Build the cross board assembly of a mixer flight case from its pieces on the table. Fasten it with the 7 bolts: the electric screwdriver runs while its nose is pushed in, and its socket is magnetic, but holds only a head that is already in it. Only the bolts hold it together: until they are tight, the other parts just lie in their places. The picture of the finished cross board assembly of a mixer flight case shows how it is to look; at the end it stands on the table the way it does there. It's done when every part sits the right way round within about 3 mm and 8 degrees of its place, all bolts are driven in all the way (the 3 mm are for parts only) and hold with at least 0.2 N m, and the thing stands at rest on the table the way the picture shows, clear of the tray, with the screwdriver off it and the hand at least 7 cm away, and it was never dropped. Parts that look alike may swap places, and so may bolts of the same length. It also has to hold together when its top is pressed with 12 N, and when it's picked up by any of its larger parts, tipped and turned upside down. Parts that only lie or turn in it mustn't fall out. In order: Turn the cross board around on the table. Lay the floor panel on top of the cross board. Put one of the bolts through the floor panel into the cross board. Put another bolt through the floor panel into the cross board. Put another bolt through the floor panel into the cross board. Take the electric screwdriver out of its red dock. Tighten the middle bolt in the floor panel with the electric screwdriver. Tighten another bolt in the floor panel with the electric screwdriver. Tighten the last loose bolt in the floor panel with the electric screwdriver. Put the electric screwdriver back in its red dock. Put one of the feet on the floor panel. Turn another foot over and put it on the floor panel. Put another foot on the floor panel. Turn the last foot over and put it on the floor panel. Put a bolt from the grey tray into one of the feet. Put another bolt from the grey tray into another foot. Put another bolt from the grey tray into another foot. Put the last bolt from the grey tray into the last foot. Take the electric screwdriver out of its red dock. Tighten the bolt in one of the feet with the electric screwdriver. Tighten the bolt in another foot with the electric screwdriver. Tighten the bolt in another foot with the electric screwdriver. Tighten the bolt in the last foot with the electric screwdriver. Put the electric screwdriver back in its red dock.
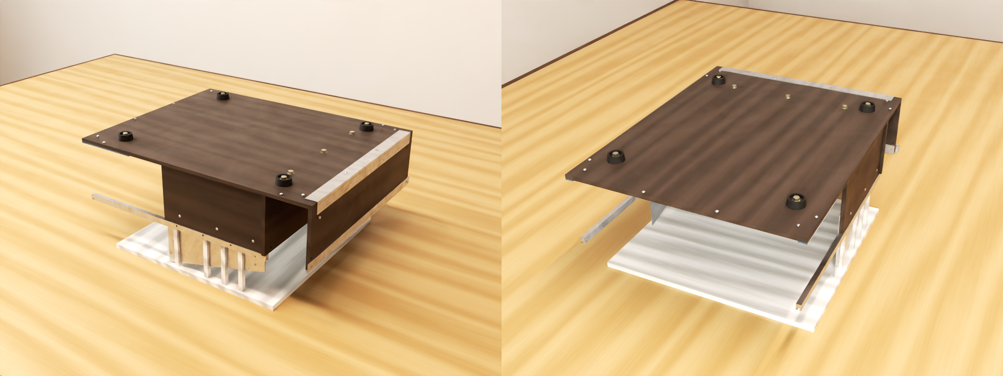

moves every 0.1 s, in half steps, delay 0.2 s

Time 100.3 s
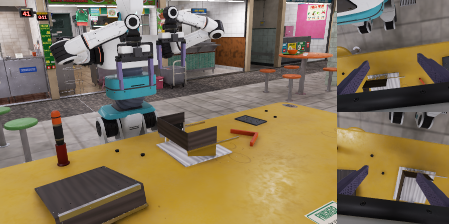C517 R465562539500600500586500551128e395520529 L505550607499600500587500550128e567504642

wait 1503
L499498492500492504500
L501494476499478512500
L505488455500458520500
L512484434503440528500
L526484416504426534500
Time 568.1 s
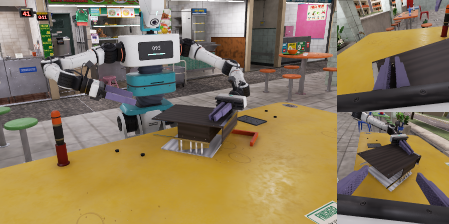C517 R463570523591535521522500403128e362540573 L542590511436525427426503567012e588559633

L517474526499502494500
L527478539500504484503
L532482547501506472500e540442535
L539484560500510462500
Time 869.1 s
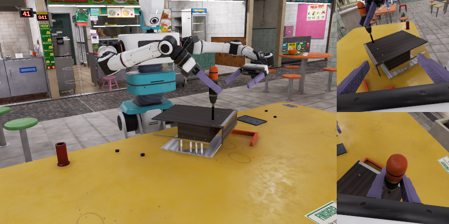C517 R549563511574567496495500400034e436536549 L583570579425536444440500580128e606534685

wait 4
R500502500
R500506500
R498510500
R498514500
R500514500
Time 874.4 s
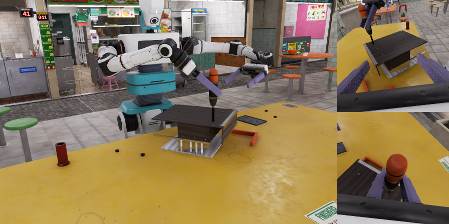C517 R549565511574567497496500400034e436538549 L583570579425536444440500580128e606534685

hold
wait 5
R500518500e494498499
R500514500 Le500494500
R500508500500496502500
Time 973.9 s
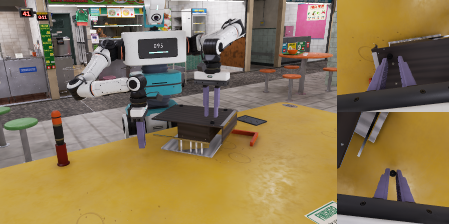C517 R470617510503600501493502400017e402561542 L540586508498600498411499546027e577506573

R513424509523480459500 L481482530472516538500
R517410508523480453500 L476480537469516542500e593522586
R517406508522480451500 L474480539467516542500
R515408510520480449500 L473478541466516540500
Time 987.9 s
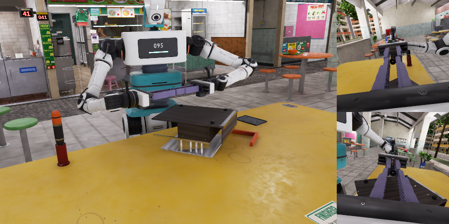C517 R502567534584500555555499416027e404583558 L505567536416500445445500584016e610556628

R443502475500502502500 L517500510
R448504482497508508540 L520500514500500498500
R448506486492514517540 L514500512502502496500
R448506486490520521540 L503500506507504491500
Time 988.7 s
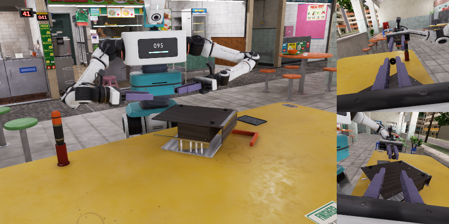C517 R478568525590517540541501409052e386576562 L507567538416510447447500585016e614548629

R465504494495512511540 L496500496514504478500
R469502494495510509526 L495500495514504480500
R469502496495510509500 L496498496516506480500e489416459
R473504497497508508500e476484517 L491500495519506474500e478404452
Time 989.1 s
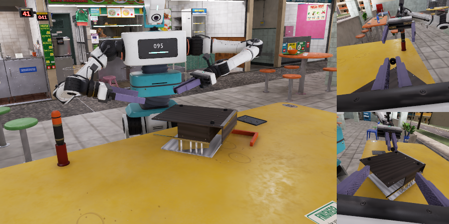C517 R469569524592528529530501405128e374571568 L507567538417529453450499587016e615530620

R477504497497508508500 L487500493522506467500
R483504496499506506500 L485502490526508463500e444380436
R490500497 L484498486529508458500
L482502488531508454500
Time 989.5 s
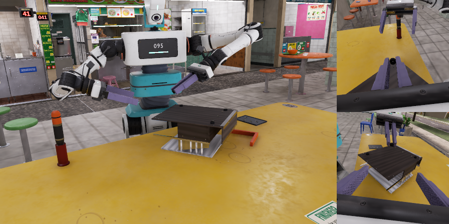C517 R464570523591535522524500403128e369567572 L504567537423551463454496589016e611510610

L480504488531510452500
L479506490531510454500
L481510492531506456500
L481514492529498458500
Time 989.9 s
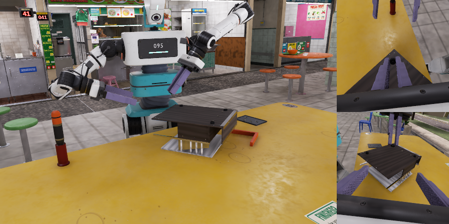C517 R463570523591535522523500403128e368567572 L500567534444581483458490590016e592487595

L479520490524478465500
L481526490517462470500
L485532492513454472500
L487534493511452473500
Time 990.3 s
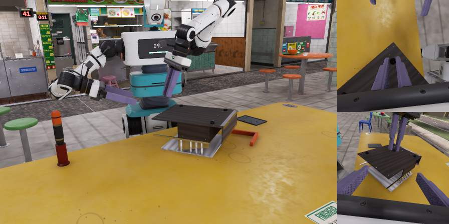C517 R463570523591535522523500403128e368567572 L496571532470595498446485583016e567479583

L489532491507452473500
L491528493505456473500e422504487
L496522496504466479500e452514486
L496518498503476488500e476516487
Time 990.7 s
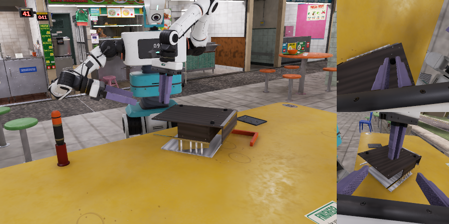C517 R463570523591535522523500403128e368567572 L493578530491600499419493558016e546475579

L498518498499488494500e492516487
L496520498
L498516498e507516489
L500512500
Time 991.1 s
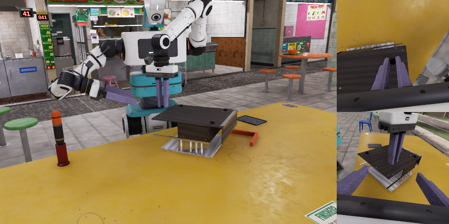C517 R463570523591535522523500403128e368566572 L492582529500600500411500545016e539478576

L500508500e511512491
hold
R500500500 L498502500
hold
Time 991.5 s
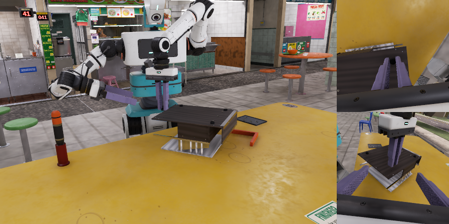C517 R463570523591535522523500403128e368567572 L492584529500600499411500545016e541481574

hold
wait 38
L500502500
L502512500e511516491
L502522500e516528484
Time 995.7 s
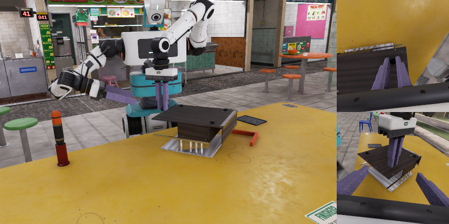C517 R463570523591535522523500403128e368566572 L492584529500600499411500545016e541481574

L502528500
L502526502
L500520502
L500514500e507514491
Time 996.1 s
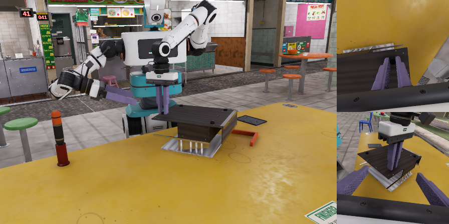C517 R463570523591535522523500403128e368567572 L492589529500600500411500545016e543486572

L502510500
L502508500e511514493
L500506502
hold
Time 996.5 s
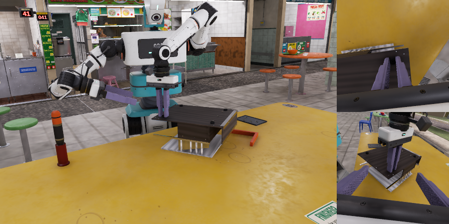C517 R463570523591535522523500403128e368566572 L493592529500600499411500545016e544488570

L500502500
hold
hold
hold
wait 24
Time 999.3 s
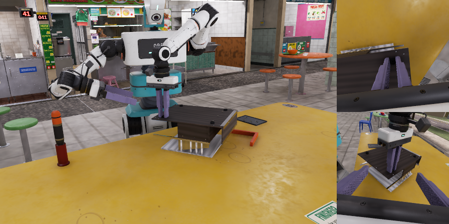C517 R463570523591535522523500403128e368567572 L492593530500600499411500545016e545489570

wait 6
L500502500500500500515
L500502500500500500511
hold
hold
hold
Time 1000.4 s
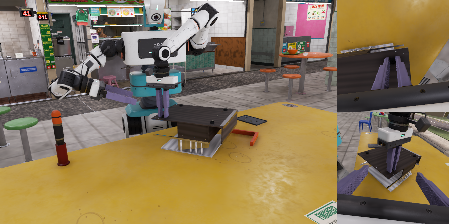C517 R463570523591535522523500403128e368567572 L492593530500600499411500545016e545489570

hold
hold
hold
hold
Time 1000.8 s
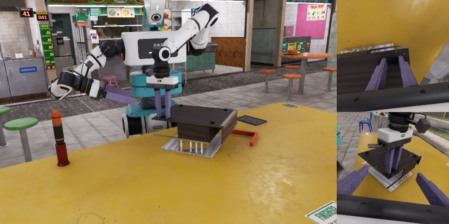C517 R463570523591535522523500403128e368567572 L492593530500600499411500545031e545489570

L500490500
L500480500
L500464500
L500454500
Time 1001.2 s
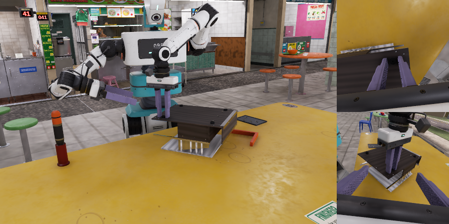C517 R463570523591535522523500403128e368567572 L492592530500600499411500545027e545489570

L500456498
L502470498
L500484500
hold
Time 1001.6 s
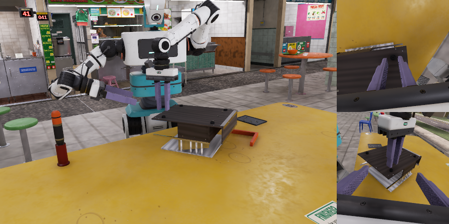C517 R463570523591535522523500403128e368567572 L492584530500600499411500545027e547485572

L500500500
hold
hold
B498500501
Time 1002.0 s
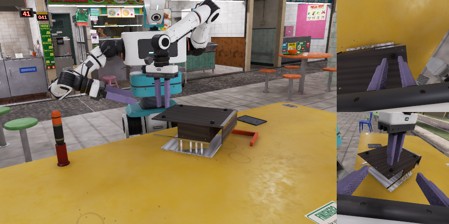C517 R463570523591535522523500403128e368567572 L492582530500600499411500545027e547484573

R504500500 L504500502 B489500508
R514500500500496500500 L514500502500496500500 B474500519
R529498503500492500500 L527498507500492500500 B459499529
R532496502498492500500 L529496511500492500500 B451498534
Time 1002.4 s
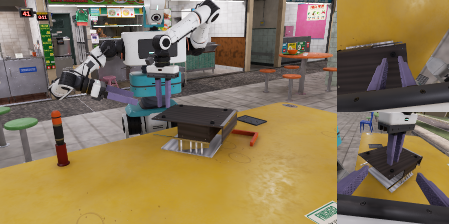C517 R465570525591535524525500403128e368567573 L494582532500600500410500543027e547484575

R524498501498496500500 L523498509500494500500 B451498534
R510500499 B460499529
R494500497500502500500 L496502496500502500500 B474500519
R479502494502506500500 L481502490500506500500
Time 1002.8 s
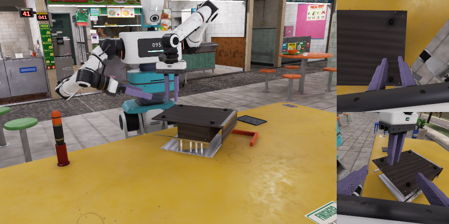C517 R475570544586535536539499408128e374568576 L503582556500600500404500529027e551483602

R469504494502508500500 L470502487502508500500
R471502495500506500500 L473502489502508498500
R482500500 L483500494
R492498503500502500500
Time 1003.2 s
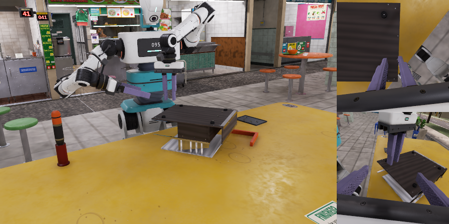C517 R471570548587535535537500407128e370567582 L499582559500600500405500531027e548484610

hold
L500502500
hold
hold
hold
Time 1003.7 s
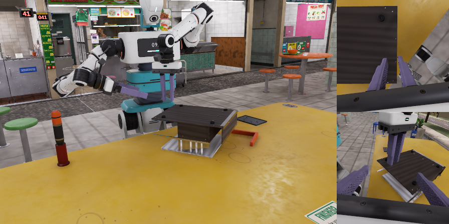C517 R470570548587535534536500407128e368566584 L498582558500600500405500532027e546485608

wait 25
L500500500500500500485
R497500492500502500500 L509500505500502500500
R493498479500504500500 L523500511500504500500
R487498455500510500500 L545500519500510500500
R480500436500514500500 L564500529500514498500
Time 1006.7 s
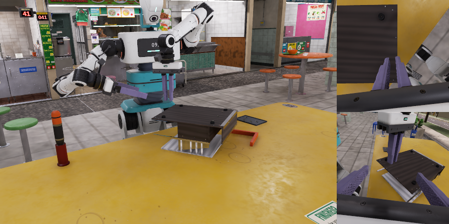C517 R469570546588535533535500406128e368566584 L499582559500600500406501533012e546485608

R477502426500516500500 L579504537502516498500
R479504428500516500500 L588508542502516500500
R483502442500514500500 L592514542502516500500
R489500461500510500500 L589518538502514498500e561498543
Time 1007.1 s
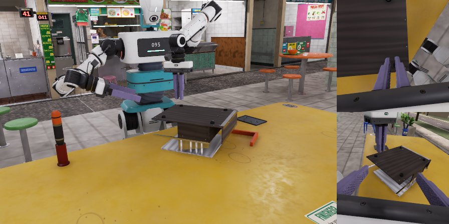C517 R465570533591535524525500403128e369565582 L514582566501600500410501543012e557482614

R493500479 L583524538502514498500e565514539
L575526537502518498500e573532538
R502500498498502500500 L577530539502522498500e577546541
L584530542502524498500e581556551
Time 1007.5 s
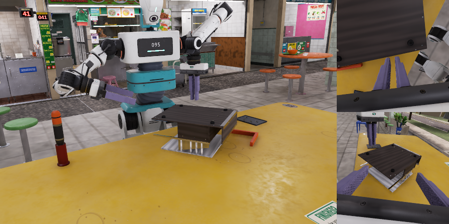C517 R462570525592535519520500402128e371565580 L533587574502600500415501553012e573483623

L588534544502524498500e577558557
L590536544502524498500e570562564
L588538544502522498500e563566569
L588538544502520498500e551560571
